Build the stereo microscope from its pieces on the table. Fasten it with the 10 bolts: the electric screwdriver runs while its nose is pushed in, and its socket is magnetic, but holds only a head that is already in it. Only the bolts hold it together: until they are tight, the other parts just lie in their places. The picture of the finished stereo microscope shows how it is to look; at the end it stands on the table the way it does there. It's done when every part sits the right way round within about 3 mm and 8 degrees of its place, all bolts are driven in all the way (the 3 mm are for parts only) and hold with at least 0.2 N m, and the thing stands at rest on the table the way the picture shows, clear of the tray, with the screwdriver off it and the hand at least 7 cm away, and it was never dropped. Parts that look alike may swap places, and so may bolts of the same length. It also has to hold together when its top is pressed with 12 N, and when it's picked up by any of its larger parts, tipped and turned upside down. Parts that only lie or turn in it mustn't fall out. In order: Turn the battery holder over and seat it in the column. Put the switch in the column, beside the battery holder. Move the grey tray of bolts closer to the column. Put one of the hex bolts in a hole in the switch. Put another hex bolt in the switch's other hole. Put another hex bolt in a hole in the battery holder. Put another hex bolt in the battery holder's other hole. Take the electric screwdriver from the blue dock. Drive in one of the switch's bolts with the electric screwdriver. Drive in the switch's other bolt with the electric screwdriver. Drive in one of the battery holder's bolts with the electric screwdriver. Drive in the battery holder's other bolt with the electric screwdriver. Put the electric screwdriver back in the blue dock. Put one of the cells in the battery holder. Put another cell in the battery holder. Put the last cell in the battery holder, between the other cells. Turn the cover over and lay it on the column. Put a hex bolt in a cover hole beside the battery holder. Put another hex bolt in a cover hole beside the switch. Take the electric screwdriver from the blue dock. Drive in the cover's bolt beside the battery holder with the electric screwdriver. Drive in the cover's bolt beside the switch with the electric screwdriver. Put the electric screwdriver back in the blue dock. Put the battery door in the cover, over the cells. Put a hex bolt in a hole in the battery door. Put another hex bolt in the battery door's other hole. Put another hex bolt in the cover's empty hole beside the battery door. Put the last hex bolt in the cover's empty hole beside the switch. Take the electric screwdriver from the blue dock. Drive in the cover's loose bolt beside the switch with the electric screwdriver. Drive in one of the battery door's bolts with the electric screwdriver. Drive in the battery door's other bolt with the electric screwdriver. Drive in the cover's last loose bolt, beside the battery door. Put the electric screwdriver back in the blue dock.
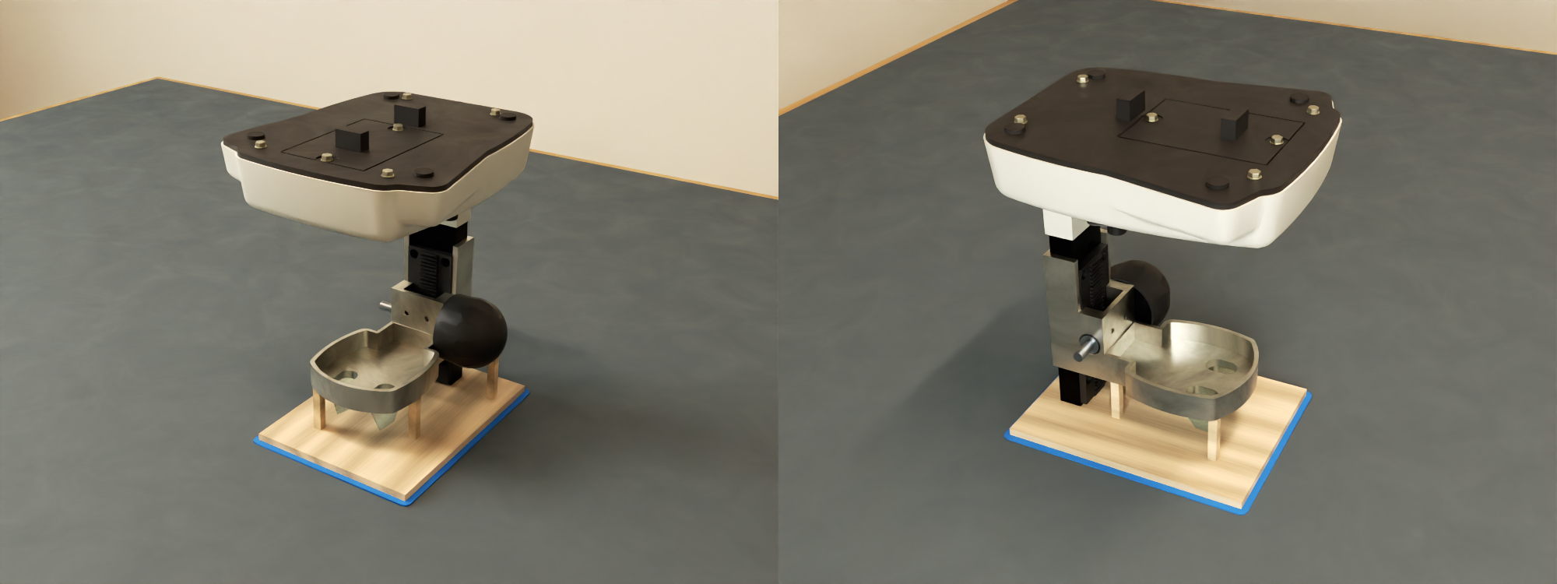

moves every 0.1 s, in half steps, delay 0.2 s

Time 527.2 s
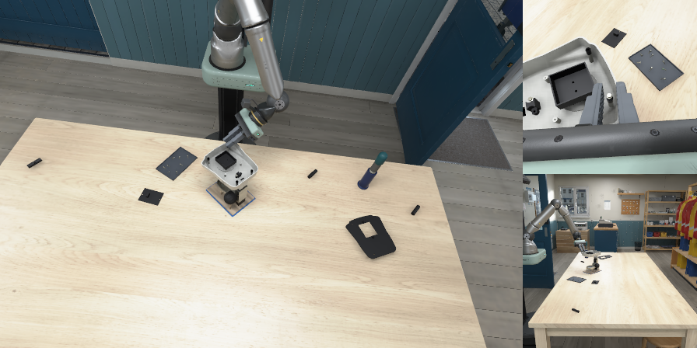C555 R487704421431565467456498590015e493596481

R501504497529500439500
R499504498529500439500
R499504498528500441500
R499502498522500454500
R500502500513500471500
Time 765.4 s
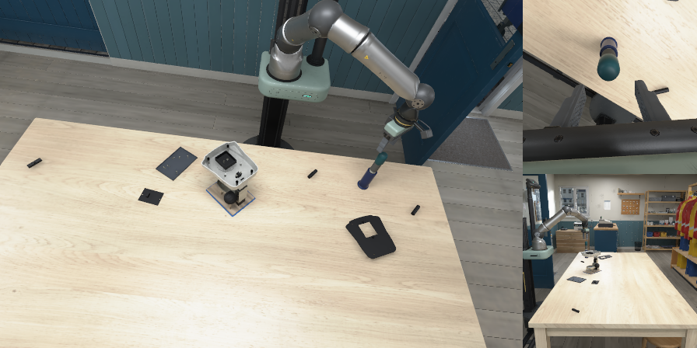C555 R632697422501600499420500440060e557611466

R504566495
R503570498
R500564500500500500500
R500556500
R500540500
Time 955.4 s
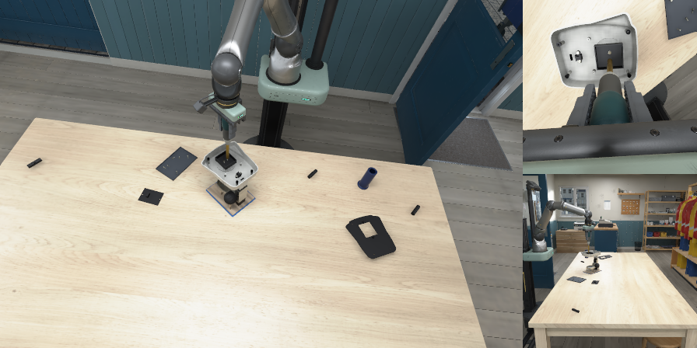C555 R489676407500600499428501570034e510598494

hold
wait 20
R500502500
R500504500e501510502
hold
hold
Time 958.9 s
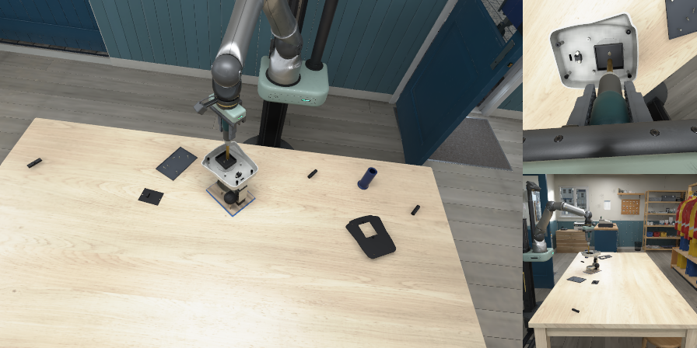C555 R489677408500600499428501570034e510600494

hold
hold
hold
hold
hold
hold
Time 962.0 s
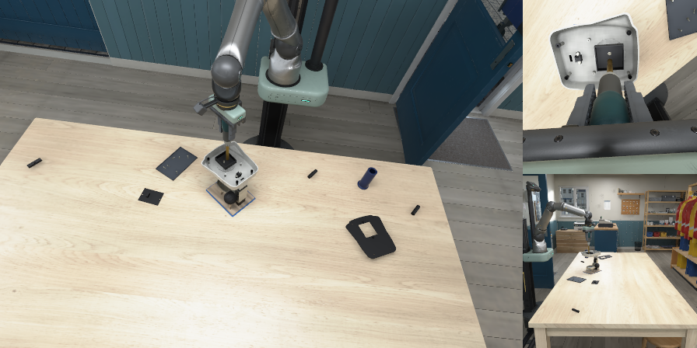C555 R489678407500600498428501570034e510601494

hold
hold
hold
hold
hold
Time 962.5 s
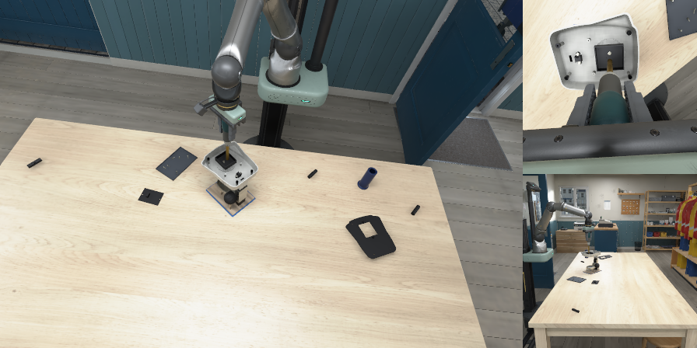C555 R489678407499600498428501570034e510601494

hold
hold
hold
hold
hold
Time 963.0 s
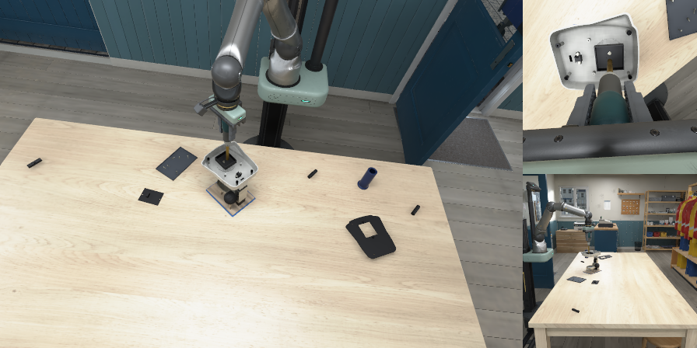C555 R489678407499600498428501570034e510601494

hold
hold
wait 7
R500508500
R500510500
R500512500
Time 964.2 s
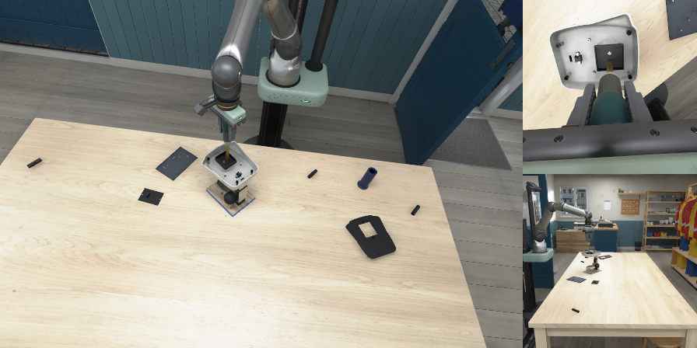C555 R489678407499600498428501570034e510601494

R500514500
R500514500
hold
R500514500
R500516500
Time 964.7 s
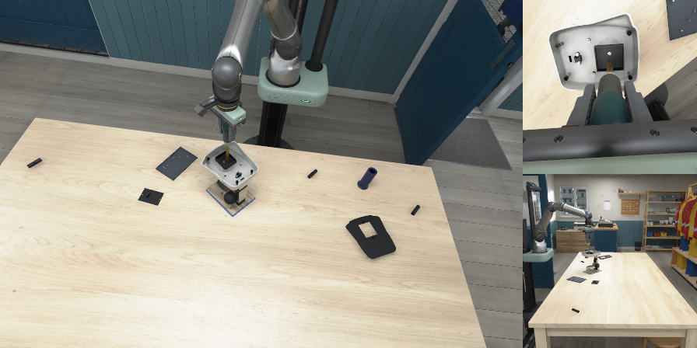C555 R489679407499600498428501570034e510601493

hold
hold
hold
hold
R500516500
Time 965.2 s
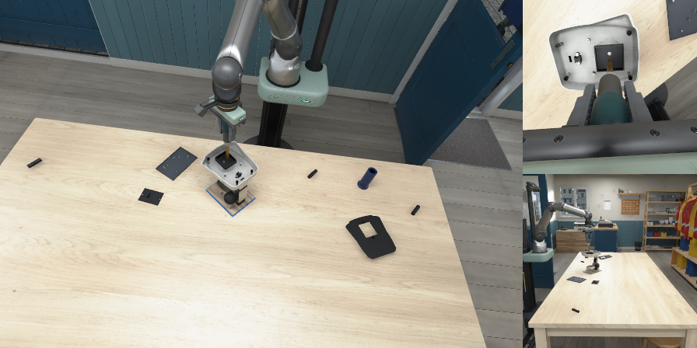C555 R489679407499600498428501570034e510601493

hold
hold
hold
hold
hold
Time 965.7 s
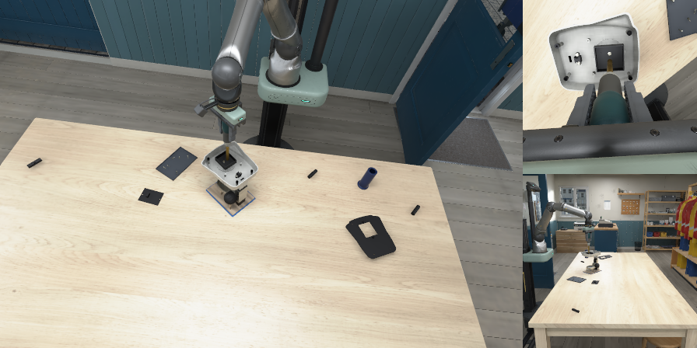C555 R489679407499600498428501570034e510601493

hold
R500516500
hold
hold
R500514500
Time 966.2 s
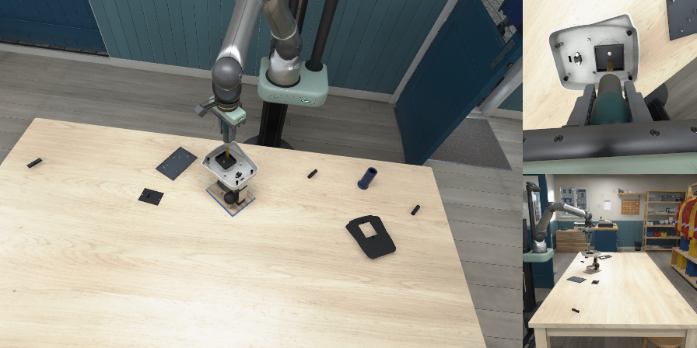C555 R489679407499600498428501570034e510601493

hold
R500514500
hold
R500514500
hold
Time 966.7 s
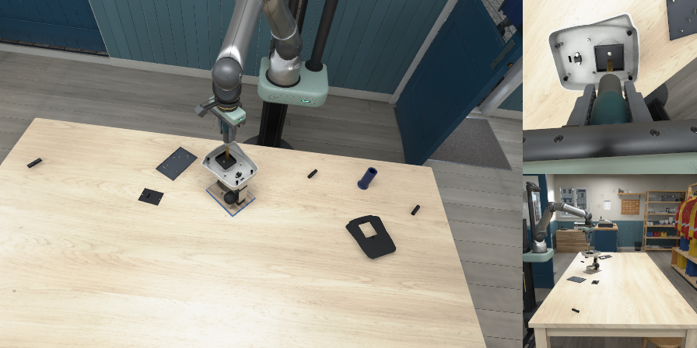C555 R489679407499600498428501570034e510601493

R500514500
hold
hold
hold
hold
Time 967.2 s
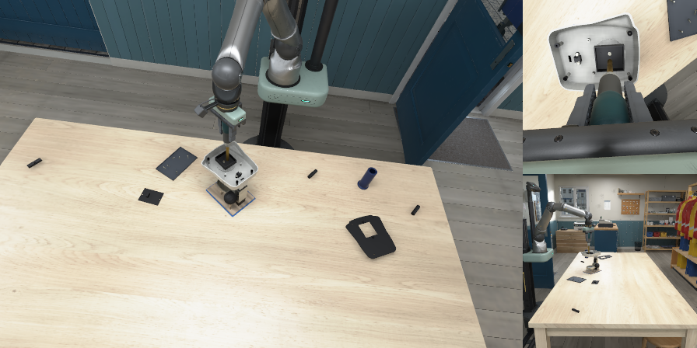C555 R489679407499600498428501569034e510601493

hold
hold
hold
R500516500
R500514500
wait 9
R500512500
R500510500
R500504500
R500494500
R500486500
R499482498
R496480498
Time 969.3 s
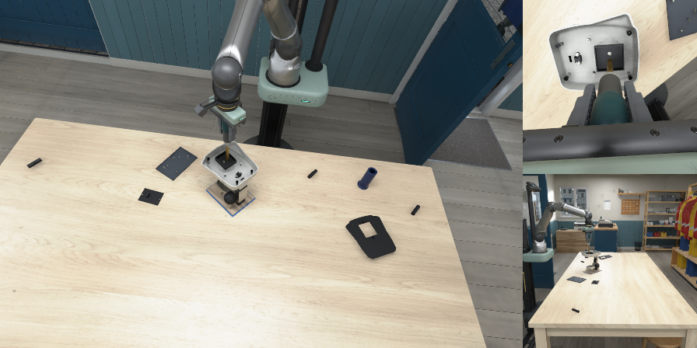C555 R489678407499600498428501570034e510601493

R495488496
hold
hold
R500500500
hold
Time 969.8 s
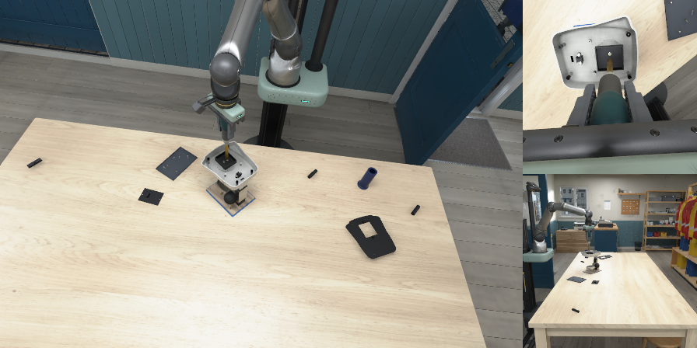C555 R488675406500600499428501570034e510601493

hold
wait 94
R496498498
R492496495
R489498493
R489500493
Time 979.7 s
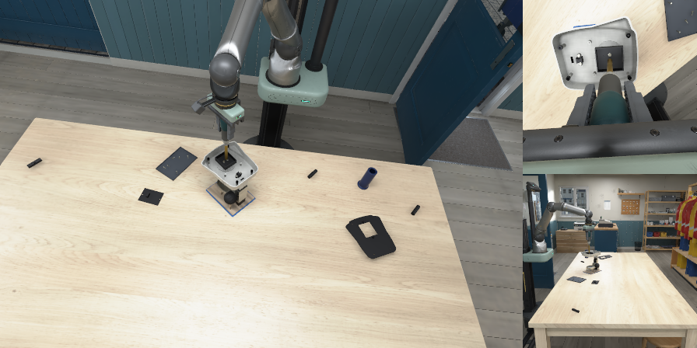C555 R487675406500600499428501570034e510602493

R492502495
R496502498
hold
hold
hold
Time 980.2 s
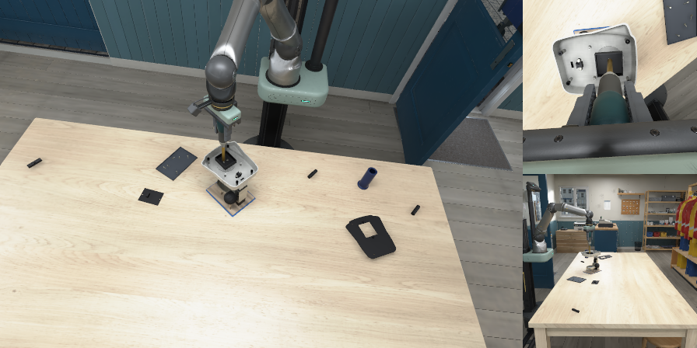C555 R486676405500600499428501570034e509603491

hold
hold
hold
hold
hold
hold
hold
hold
hold
hold
hold
hold
hold
hold
hold
hold
hold
hold
hold
hold
hold
R502500499
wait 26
R500500500
R500502500
R500504500e504508502
hold
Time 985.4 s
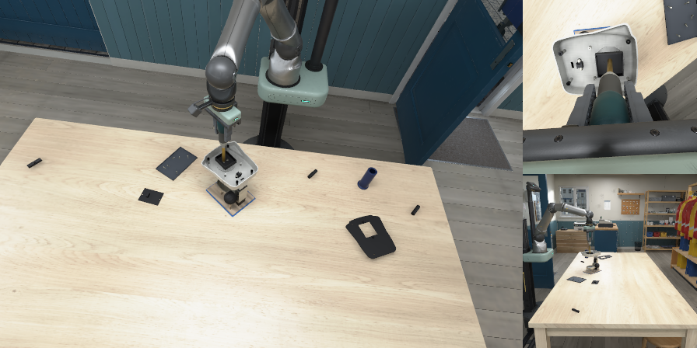C555 R486677404500600499428501570034e509603491

hold
hold
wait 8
R502502499
hold
hold
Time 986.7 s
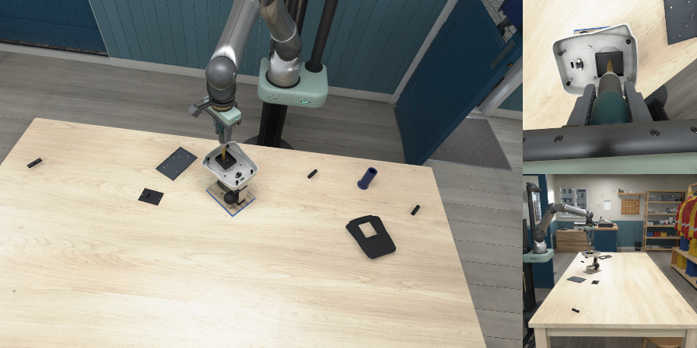C555 R486677405500600498428501570034e509604491

hold
R502500499
hold
hold
hold
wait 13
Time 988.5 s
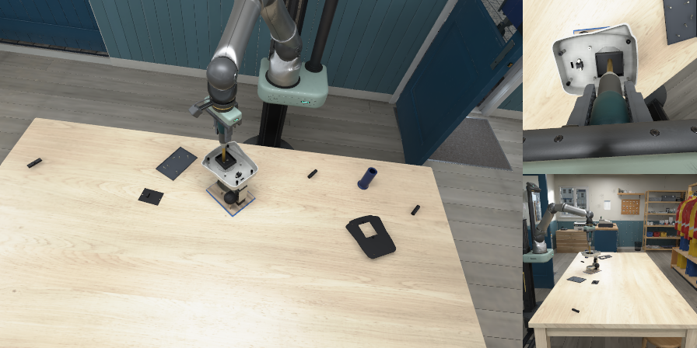C555 R486677404499600499428500570034e509604491

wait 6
R500504500
R500508500
R502512499e499512503
R502512499
R502510499499500498500
hold
hold
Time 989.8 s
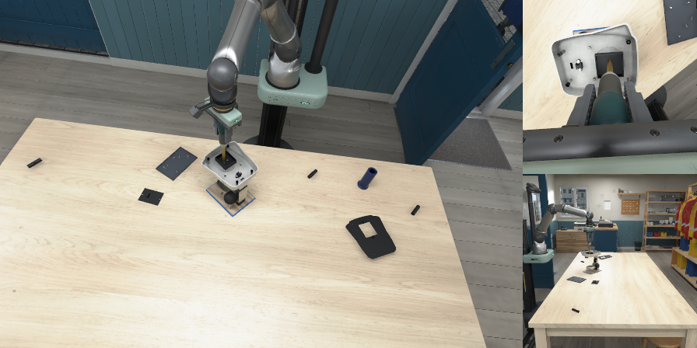C555 R486678404499600499428500570034e509606491

hold
R499506498
hold
hold
hold
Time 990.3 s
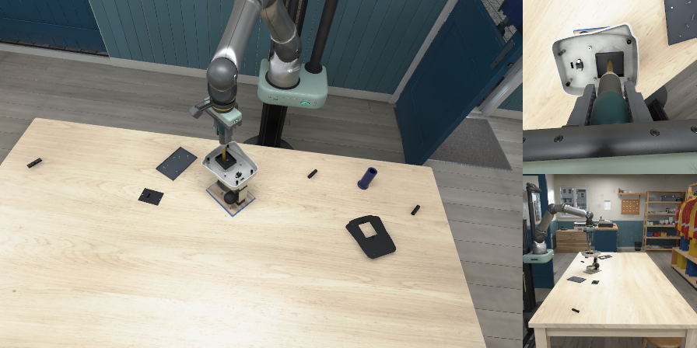C555 R486678404500600499428501570034e509606491

hold
hold
hold
hold
hold
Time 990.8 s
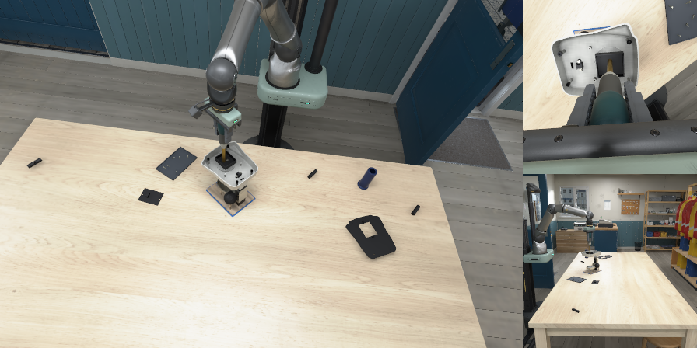C555 R486678404500600498428501570034e509606491

hold
hold
hold
hold
hold
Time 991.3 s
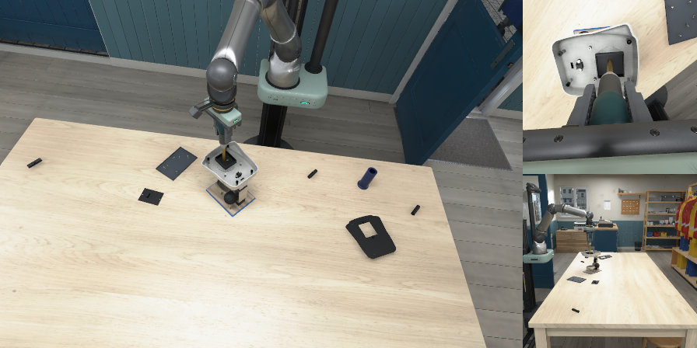C555 R486678404500600498428501570034e509606491

hold
hold
hold
R500508500
R500510500
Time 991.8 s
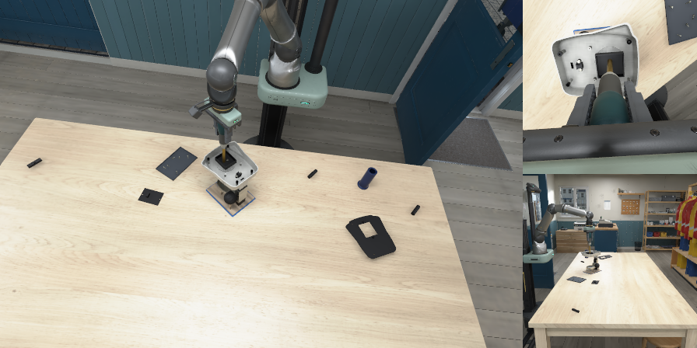C555 R486678404499600498428501570034e509606491

R500512500
R500514500
hold
R501514497
hold
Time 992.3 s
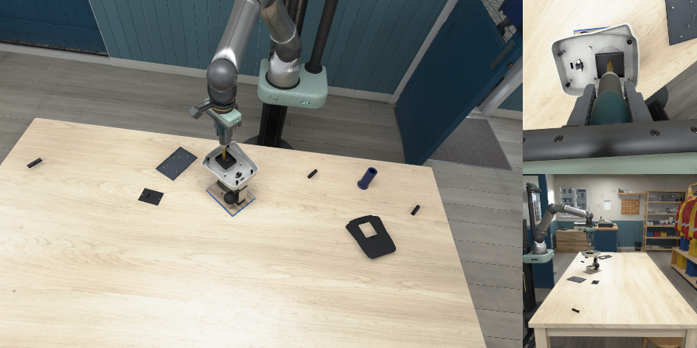C555 R486679405499600498428501570034e509606491

hold
hold
hold
hold
R500514500
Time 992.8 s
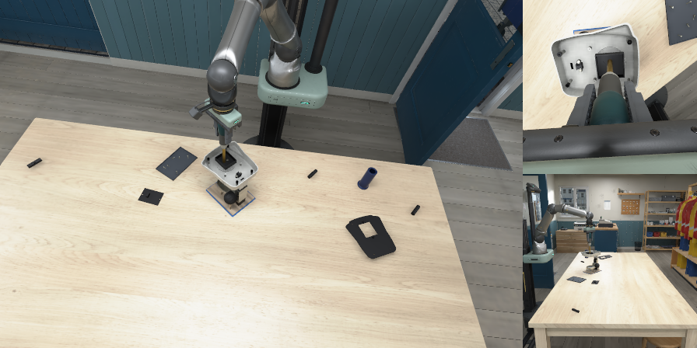C555 R486679404499600499428500570034e509606491

hold
hold
R499516498
hold
hold
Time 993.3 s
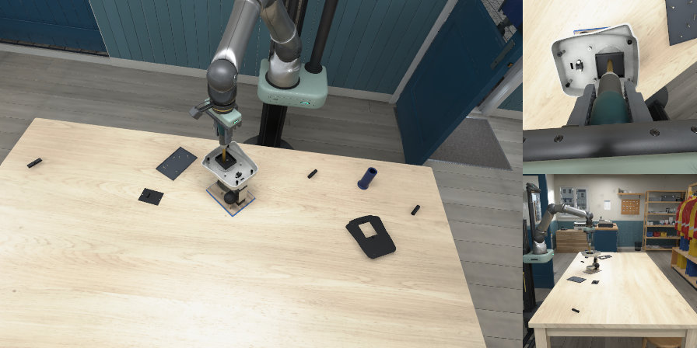C555 R486679405499600498428501570034e509606491

hold
hold
R500516500
hold
hold
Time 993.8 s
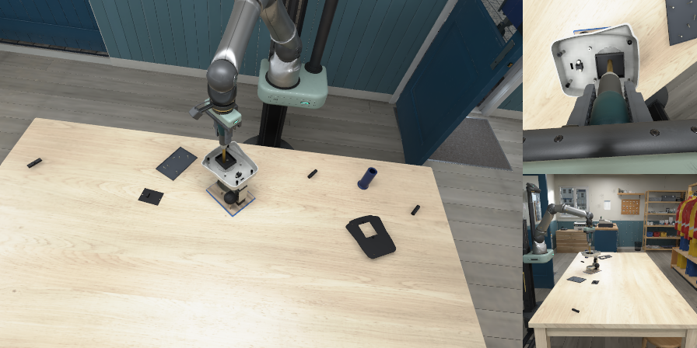C555 R486679404499600498428501570034e509606491

hold
hold
hold
hold
R499516498
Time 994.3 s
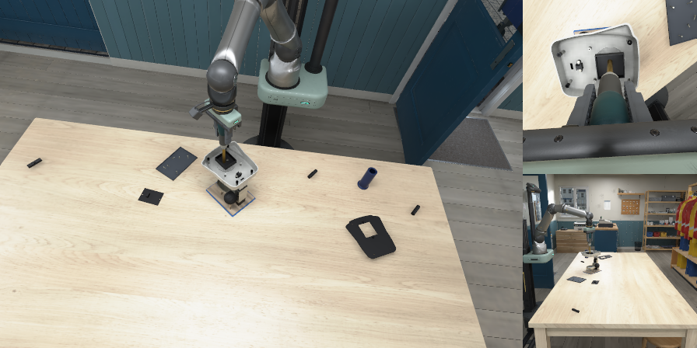C555 R486679404499600498428501569034e509606491

hold
hold
R500516500
hold
hold
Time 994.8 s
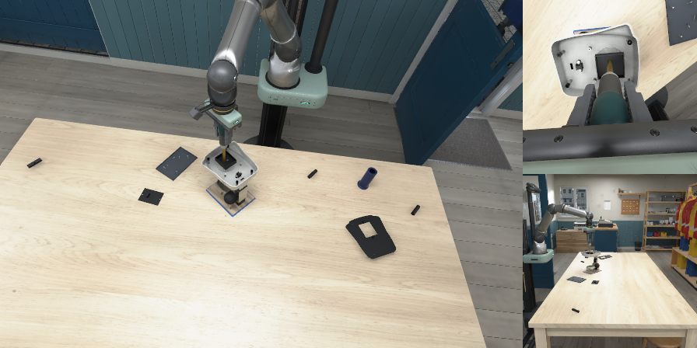C555 R486679404499600498428501570034e509606491

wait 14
R499512498
R499498498e501486497
R500482500e501468497
R500472500e500462500
R500470500e498470501
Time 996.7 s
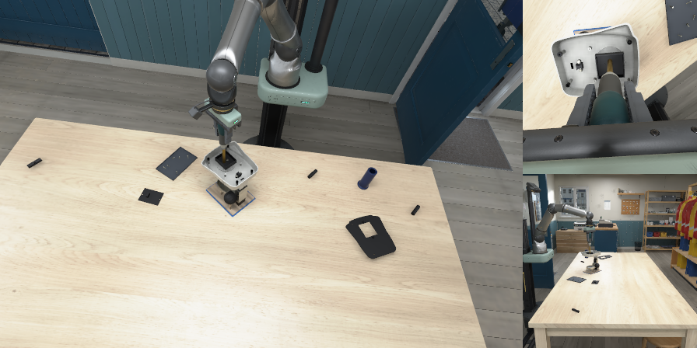C555 R486678404500600498428501570034e509605491

hold
hold
hold
hold
hold
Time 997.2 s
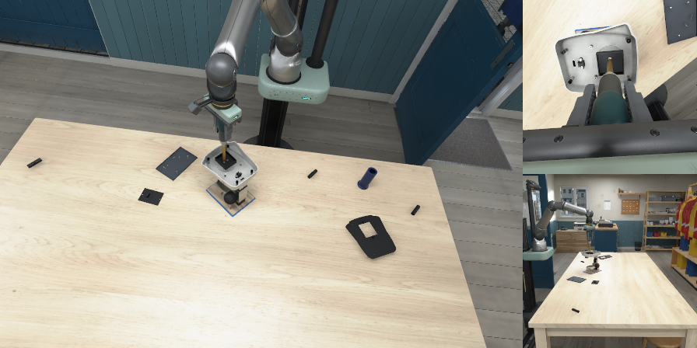C555 R486674404500600498428501570034e509599491

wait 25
R500490500
R500482500
R500478500
R500478500
R503482501
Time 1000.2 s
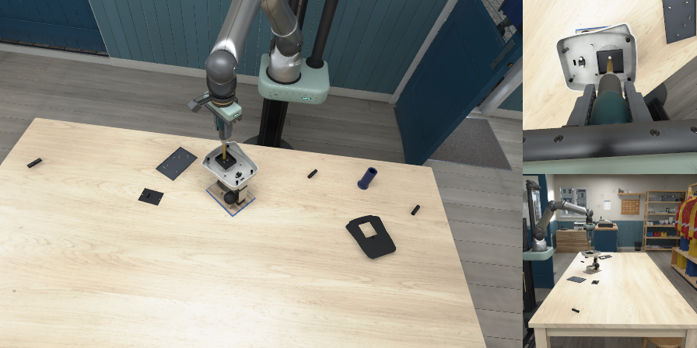C555 R486672404500600498428501570034e509599491

R507486500500502500500
R523478503500504500500
R541468506500506500500
R566464509500510500500
R585470510500512500500
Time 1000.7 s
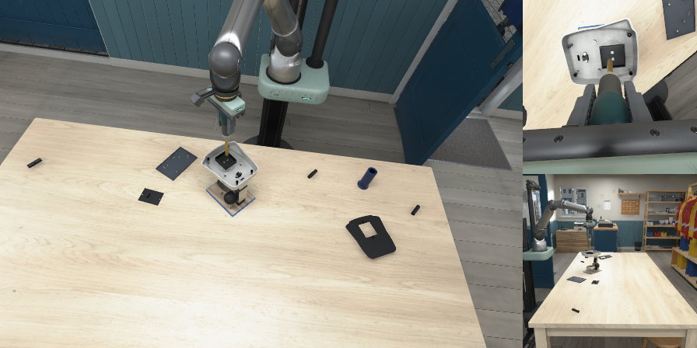C555 R490667405500600498430501571034e511597492

R597480510500512500500
R599490511500512500500
R599496511500512500500
R601498510500514500500
R602502511502514499500
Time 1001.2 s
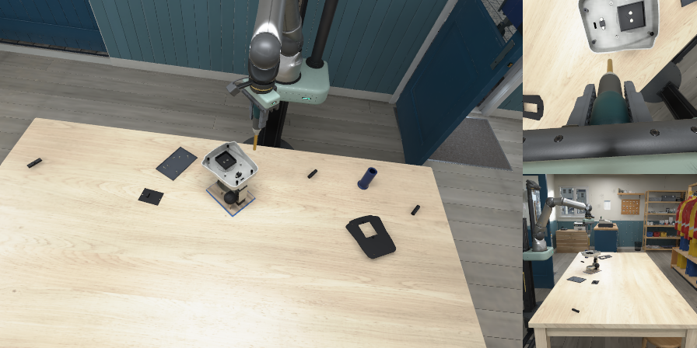C555 R514661407499600498438501579034e522591497

R601504510502512499500
R599506511500512500500
R599506511500512500500
R601508510500512500500
R604512510500514500500
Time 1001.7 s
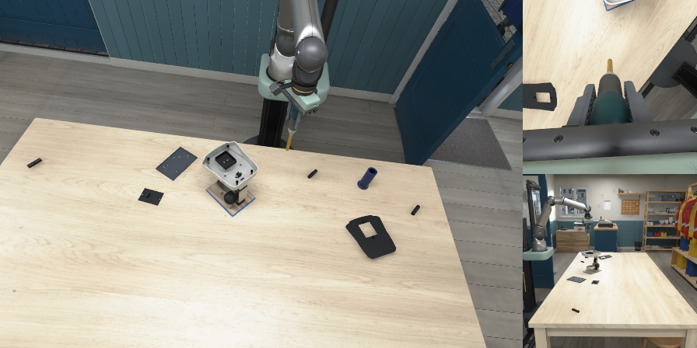C555 R542663410499600498449501586034e532587500

R604514510500514500500
R602514511500512500500
R602516511500512500500
R601516514500512500500
R599516513500512500500
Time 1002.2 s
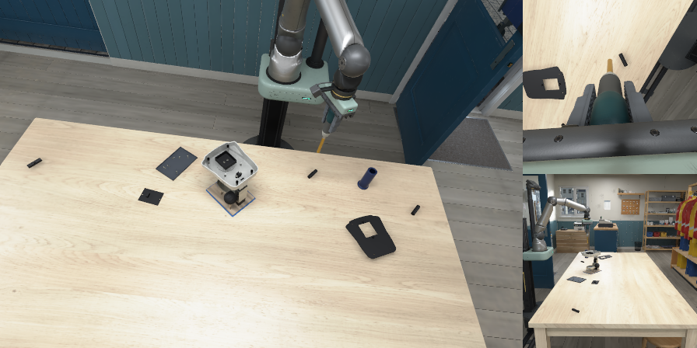C555 R574667414498600498461501592034e542588497

R595520511499514498500
R597522510499514498500
R599524511500512500500
R598526509500512500500
R597530510500512500500
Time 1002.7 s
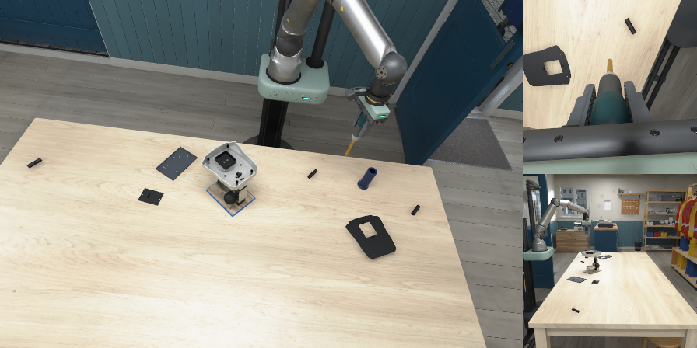C555 R598673417498600498472501596034e550590492

R597534510500512500500
R596540508499512498500
R581548507499512498500
R562554507500512500500
R540550504500508500500
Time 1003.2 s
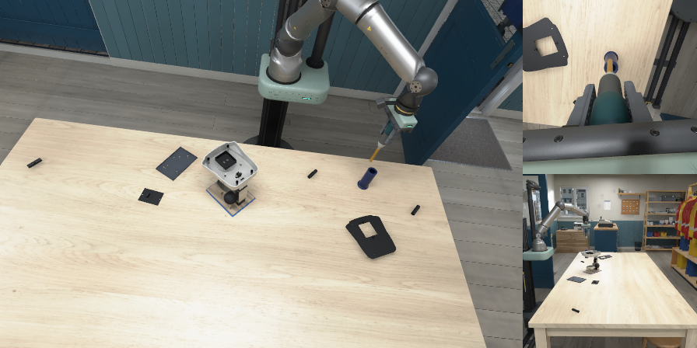C555 R627684419498600498485501599034e566600482

R520540502
R505524501499502498500
R501512502
R500504500
hold
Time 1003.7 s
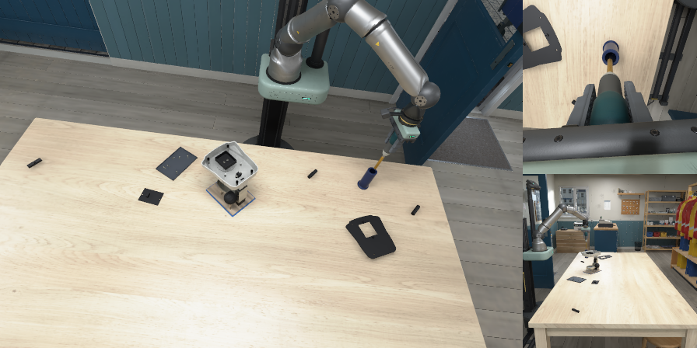C555 R632694420498600498489502599034e571604479

hold
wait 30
R498500501
R498502501
R500512500
R498528501
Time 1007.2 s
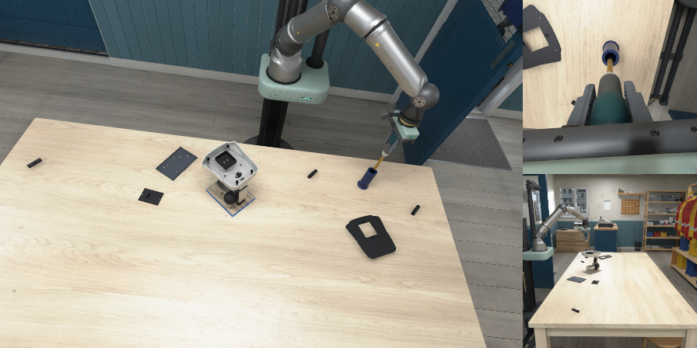C555 R632695420498600498489502599034e571604479

R498542501
R498550501
R499558503
R498558501
R497556499
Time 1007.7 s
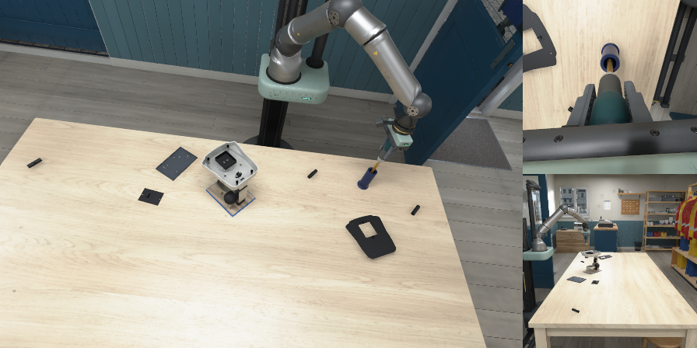C555 R632705420498600498489502599034e572607477

R498552501
R500544500
R500532500
R500522500
R501516502
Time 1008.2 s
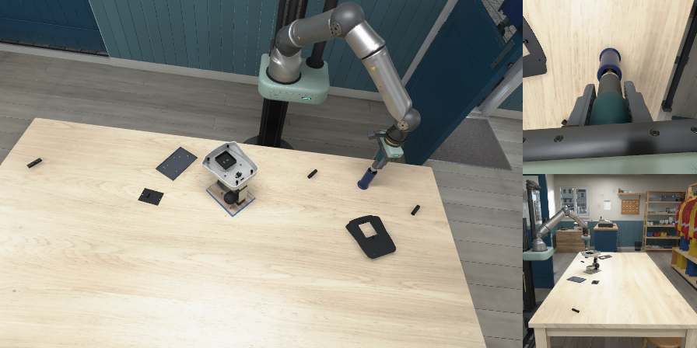C555 R632720420498600498489502599034e575613472

R503510501
hold
hold
hold
R498500501
hold
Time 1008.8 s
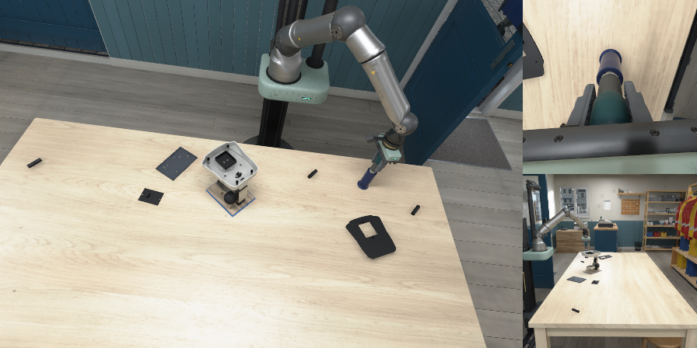C555 R632723420498600498489502599034e576615471

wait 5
R501500502503500501524
hold
R500500500500500500500
hold
hold
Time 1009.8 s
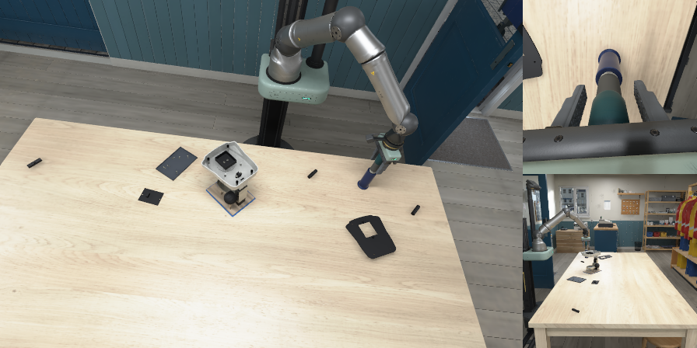C555 R632723420498600499489501599058e576615471

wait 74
R500492500
R498480501
R500456500
R500434500
R501424502
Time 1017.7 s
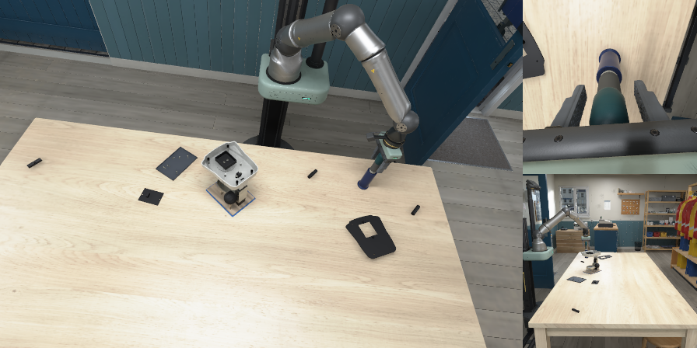C555 R632720420498600498489501599058e575614471

R501426502
R500446500
R499468498
R499482498
R500486500
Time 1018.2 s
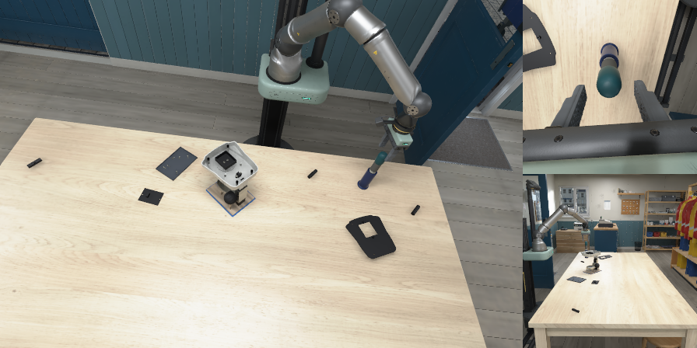C555 R632703421498600498489502599058e572607477

R500472500500498500500
R497452499500496500500
R485444502500484500500
R471452506500468500510
R454482504500454500500
